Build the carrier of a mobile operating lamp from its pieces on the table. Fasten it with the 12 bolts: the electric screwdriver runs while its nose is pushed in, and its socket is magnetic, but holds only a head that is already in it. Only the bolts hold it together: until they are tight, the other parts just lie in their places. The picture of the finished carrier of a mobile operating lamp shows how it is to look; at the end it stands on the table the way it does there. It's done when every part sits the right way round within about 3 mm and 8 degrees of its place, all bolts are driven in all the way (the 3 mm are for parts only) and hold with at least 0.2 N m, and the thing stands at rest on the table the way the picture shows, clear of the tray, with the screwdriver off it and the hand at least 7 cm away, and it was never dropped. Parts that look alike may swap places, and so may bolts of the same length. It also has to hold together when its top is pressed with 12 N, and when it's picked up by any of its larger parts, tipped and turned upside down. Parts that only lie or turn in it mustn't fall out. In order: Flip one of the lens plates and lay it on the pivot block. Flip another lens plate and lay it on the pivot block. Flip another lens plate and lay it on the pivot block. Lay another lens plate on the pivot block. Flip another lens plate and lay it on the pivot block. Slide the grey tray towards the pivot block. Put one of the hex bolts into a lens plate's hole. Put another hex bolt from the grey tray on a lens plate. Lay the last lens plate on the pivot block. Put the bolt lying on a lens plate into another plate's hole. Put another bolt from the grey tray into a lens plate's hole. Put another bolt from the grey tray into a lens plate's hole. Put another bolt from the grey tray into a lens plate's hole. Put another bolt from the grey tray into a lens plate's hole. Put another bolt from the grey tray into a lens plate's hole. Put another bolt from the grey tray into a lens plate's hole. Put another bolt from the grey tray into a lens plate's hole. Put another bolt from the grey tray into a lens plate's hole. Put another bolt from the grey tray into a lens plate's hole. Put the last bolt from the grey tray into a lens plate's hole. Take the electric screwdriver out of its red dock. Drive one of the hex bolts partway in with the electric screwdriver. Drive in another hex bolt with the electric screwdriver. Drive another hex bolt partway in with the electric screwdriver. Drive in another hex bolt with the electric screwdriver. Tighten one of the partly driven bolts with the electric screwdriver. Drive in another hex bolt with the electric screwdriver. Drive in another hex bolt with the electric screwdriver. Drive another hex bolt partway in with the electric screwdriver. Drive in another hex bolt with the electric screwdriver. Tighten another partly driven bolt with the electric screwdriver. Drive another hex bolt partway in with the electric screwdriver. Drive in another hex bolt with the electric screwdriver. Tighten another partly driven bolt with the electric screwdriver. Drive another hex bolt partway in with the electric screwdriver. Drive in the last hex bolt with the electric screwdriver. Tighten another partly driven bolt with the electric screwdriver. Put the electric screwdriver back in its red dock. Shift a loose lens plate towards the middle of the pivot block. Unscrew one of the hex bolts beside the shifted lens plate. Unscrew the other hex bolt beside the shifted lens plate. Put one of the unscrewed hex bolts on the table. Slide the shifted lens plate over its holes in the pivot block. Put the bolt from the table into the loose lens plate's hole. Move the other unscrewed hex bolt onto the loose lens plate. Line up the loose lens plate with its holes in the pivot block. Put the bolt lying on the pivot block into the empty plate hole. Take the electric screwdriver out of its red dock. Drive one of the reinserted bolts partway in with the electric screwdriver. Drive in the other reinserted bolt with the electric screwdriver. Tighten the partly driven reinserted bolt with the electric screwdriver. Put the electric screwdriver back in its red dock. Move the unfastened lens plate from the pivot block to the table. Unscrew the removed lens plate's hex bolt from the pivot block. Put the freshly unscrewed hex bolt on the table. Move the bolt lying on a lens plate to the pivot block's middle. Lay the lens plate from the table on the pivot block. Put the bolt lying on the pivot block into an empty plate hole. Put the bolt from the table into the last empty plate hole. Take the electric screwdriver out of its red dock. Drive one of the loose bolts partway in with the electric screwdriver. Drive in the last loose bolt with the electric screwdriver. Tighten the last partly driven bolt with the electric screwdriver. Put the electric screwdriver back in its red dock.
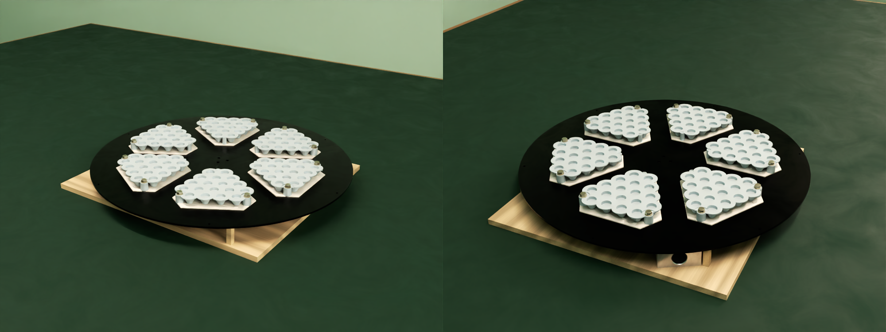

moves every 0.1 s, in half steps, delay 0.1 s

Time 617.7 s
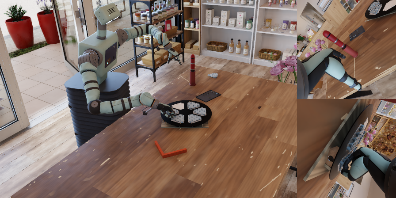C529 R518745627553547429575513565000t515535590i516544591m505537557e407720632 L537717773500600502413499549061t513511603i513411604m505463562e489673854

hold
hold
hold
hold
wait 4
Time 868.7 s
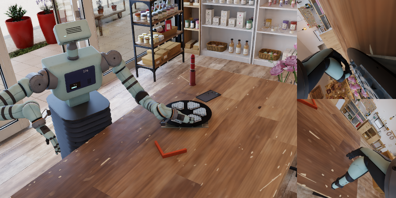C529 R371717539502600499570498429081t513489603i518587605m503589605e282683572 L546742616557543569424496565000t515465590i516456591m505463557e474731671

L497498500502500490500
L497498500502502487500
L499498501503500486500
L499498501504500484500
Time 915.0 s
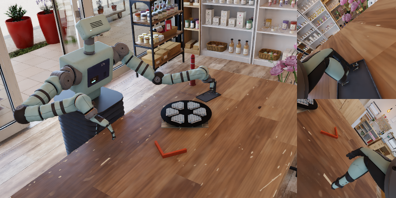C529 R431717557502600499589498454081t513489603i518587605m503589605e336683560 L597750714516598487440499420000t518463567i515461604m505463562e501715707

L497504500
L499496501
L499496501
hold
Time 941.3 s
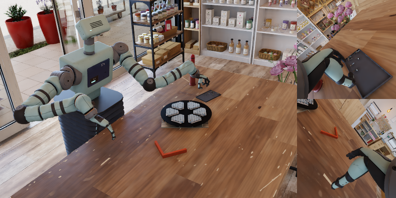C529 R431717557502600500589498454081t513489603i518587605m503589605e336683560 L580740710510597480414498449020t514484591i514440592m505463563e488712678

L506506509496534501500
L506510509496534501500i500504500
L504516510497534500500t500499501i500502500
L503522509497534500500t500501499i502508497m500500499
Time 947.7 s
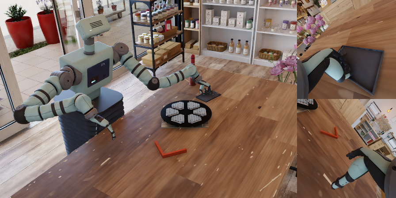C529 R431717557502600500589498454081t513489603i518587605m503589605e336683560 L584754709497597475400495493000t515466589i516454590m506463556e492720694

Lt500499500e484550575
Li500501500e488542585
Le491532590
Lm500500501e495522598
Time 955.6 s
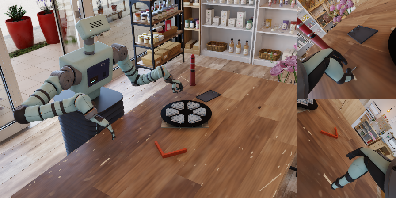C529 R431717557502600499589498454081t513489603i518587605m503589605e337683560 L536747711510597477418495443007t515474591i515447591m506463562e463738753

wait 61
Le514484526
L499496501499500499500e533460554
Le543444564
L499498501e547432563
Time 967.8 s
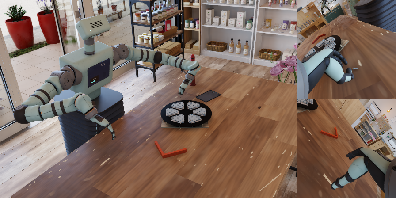C529 R431717557502600499589498454081t513489603i518587605m503589605e337683560 L540748703481597517554496584007t515474591i515447591m506463562e504699755

L497502500500512500500
hold
hold
L499496501
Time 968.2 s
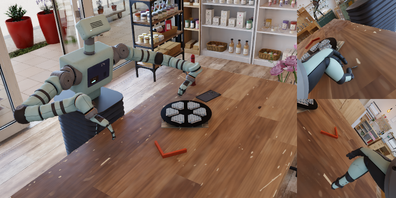C529 R431717557502600499589498454081t513489603i518587605m503589605e336683560 L540749703482597519561496579007t515474591i515447591m506463562e505699753

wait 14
L499498501
L497500503
L496502504500502500500
L493504504
L491506506501502499500
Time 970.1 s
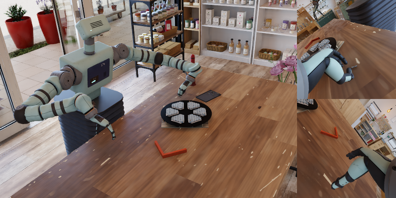C529 R431717557502600499589498454081t513489603i518587605m503589605e337683560 L540750703482597519561496579007t515474591i515447591m506463562e505700754

L491506506501502499500
L493504504500502500500
L493504504500504500500
L493506504
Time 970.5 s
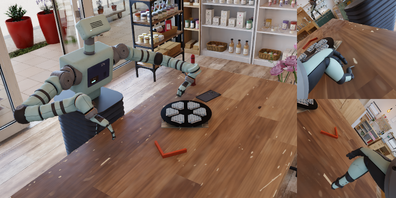C529 R431717557502600499589498454081t513489603i518587605m503589605e337683560 L538751704483597520563495578007t515474591i515447591m506463562e504700755

L494506503
L497504503
L499504501
L497506500
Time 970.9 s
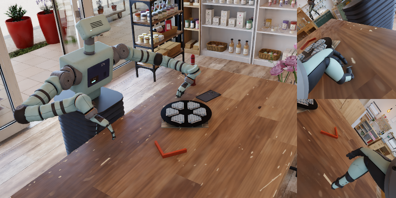C529 R431717557502600499589498454081t513489603i518587605m503589605e337683560 L538753705483597520563495577007t515474591i515447591m506463562e503701754

L497508500
L499508501
L499496501
L499496501
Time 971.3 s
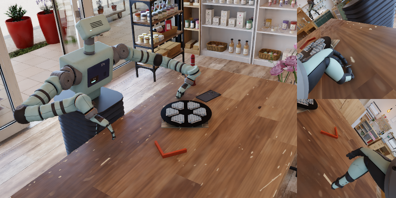C529 R431717557502600499589498454081t513489603i518587605m503589605e337683560 L538755705483597520563495577006t515474590i515447591m506463562e503702754

hold
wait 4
L499500501
L499502501t500499500
hold
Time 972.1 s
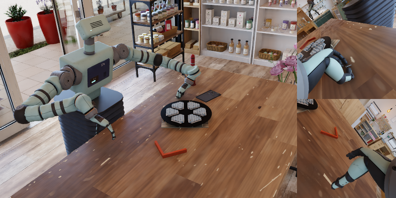C529 R431717557502600499589498454081t513489603i518587605m503589605e337683560 L538755705483597520563495577006t515474591i515447591m506463562e503702754

L500502503t500497498i500503499
Lt500494498i500505499m500500497
Li501505498
Lt500496499
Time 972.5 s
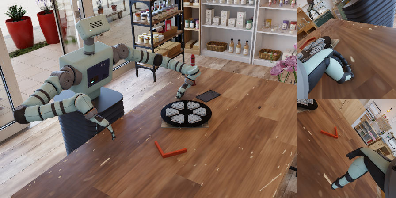C529 R431717557502600500589498454081t513489603i518587605m503589605e337683560 L538755705483597520563495577000t515470589i515451590m506463560e503702754

Lt500497499i500503499m500500497
Li500502500
Lt500498499i500502500m500500497
Lt500497500i500502501m500500497
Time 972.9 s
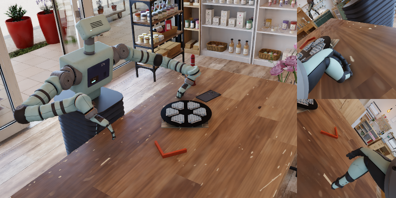C529 R431717557502600499589498454081t513489603i518587605m503589605e337683560 L538755705483597520563495577000t515467588i516454589m506463557e503702754

hold
Lt500500501i500500501m500499498
Lt500499500i500501500m500499500
Lm500500501
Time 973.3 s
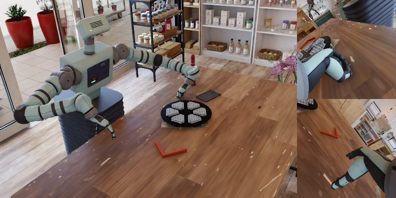C529 R431717557502600499589498454081t513489603i518587605m503589605e337683560 L538755705483597520563495577000t515466589i516454590m506463554e503702754

hold
Lm500500502
hold
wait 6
Le506486500
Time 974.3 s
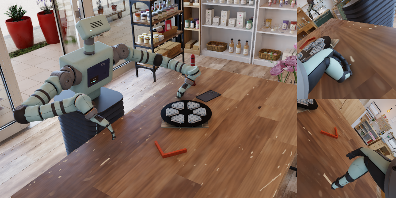C529 R431717557502600499589498454081t513489603i518587605m503589605e337683560 L538755705483597520563495577000t515466589i516454590m506463556e503702754

Le511474503
Le511474503
hold
hold
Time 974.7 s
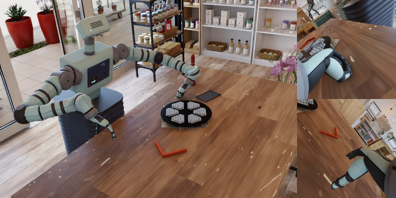C529 R431717557502600499589498454081t513489603i518587605m503589605e337683560 L538755705483596520563495577000t515466589i516454589m506463556e505697755

hold
hold
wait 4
L499498501
L499494501
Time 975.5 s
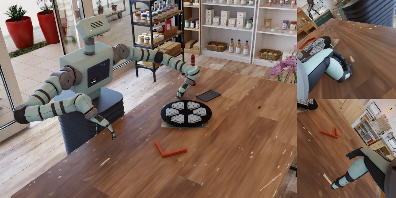C529 R431717557502600499589498454081t513489603i518587605m503589605e337683560 L538755705483597520563495577000t515466589i516454590m506463556e505697755

L499488501499500499500m500500499
L499484501496500496500t500499500i500501500
L499484499494502491500
L499486499492502489500
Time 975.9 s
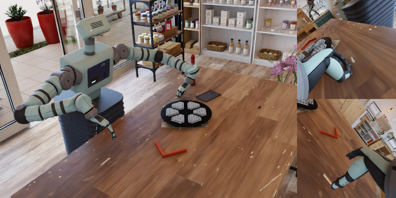C529 R431717557502600499589498454081t513489603i518587605m503589605e337683560 L538753705487597518564494577000t515466589i516454590m506463555e504696757

L499486499490502487500i500501500
L500488497489502486500m500500501
L499490499489500486500
L497488497489500486500t500499500
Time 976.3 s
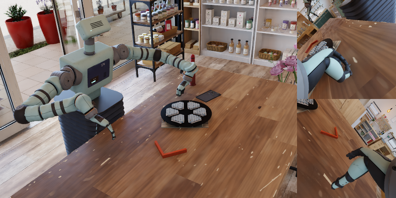C529 R431717557502600499589498454081t513489603i518587605m503589605e337683560 L539751704498599510564494577000t515466589i516454591m506463556e502695762

L497488497490502484500
L499490499490502484500
L500490497489502486500
L500488497489502486500
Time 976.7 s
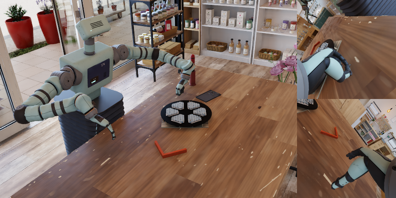C529 R431717557502600499589498454081t513489603i518587605m503589605e337683560 L539749703509600502564492576000t515466589i516454591m506463556e499695767

L500488500489500486500
L499488499489500486500
L499488499490502484500m500501501
L499488499490502484500e487498515
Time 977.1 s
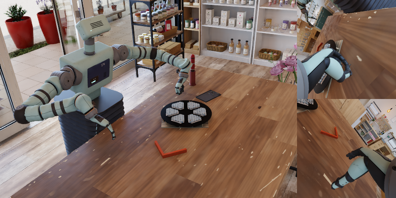C529 R431717557502600499589498454081t513489603i518587605m503589605e337683560 L539746702521598494564491577000t515466589i516454591m506463556e495695771

L500488497489502486500
L500488497489502486500
L499488496489502486500
L499488496487500484500
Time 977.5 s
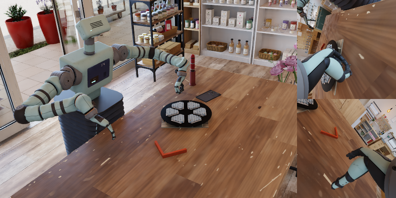C529 R431717557502600499589498454081t513489603i518587605m503589605e337683560 L540744701532594486564490576000t515466589i516454591m506464557e492695775

L500488497489500483500
L499490499490502484500
L497490497490502484500
L499490499490502484500
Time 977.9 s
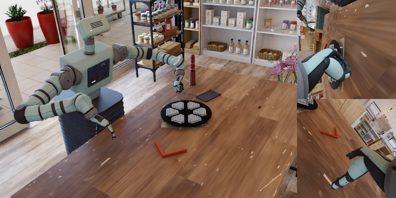C529 R431717557502600499589498454081t513489603i518587605m503589605e337683560 L540742700543588479563488577000t515466589i516454591m506464557e487698778

L500490500489502486500
L500492497489502486500
L500492497490502484500
L499490499490500484500
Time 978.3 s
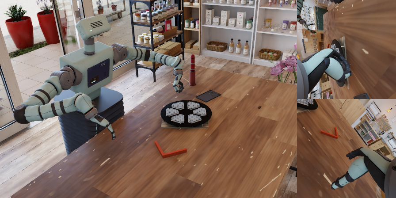C529 R431717557502600499589498454081t513489603i518587605m503589605e337683560 L540740700552580471563487577000t515466589i516454591m506464557e483702779

L499488499490500484500
L500490497489502486500
L500490497487502484500
L500490497489502483500
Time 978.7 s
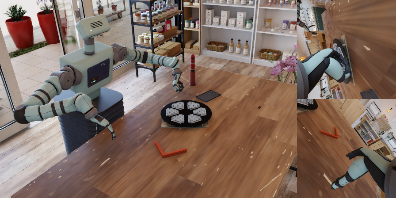C529 R431717557502600499589498454081t513489603i518587605m503589605e337683560 L541738699561571464562486577000t515466589i516455591m506464557e478707780

L500490497490502484500
L500490497490500484500
L500490500490500484500
L500490500489502486500
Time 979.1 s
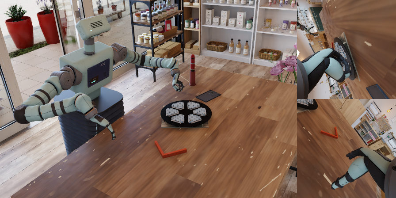C529 R431717557502600499589498454081t513489603i518587605m503589605e337683560 L541736698569560459561484578000t515466589i516455591m506464557e473712780

L500492497489502486500
L501492496490500484500
L504490490493496487500
L509490480496492493500
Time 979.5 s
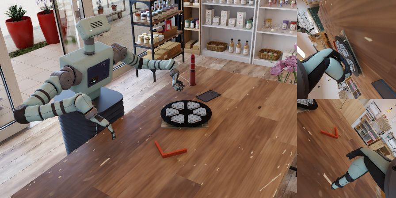C529 R431717557502600499589498454081t513489603i518587605m503589605e337684560 L542735697574550455559483579000t515466589i516455591m506464557e469717778

L513490470497490497500
L515488463499488499500
L517488461499486499500
L519488462499484499500i500501499
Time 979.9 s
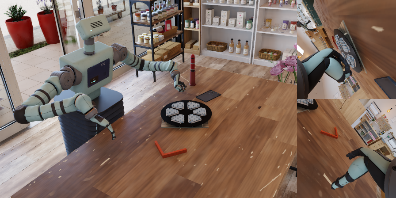C529 R431717557502600499589498454081t513489603i518587605m503589605e337684560 L546733689579548462551484585000t515465589i516455591m506464557e474719774

L520488463500484500500i500501500
L519488465500486500500
L519490465500486500500
L520492463500484500500
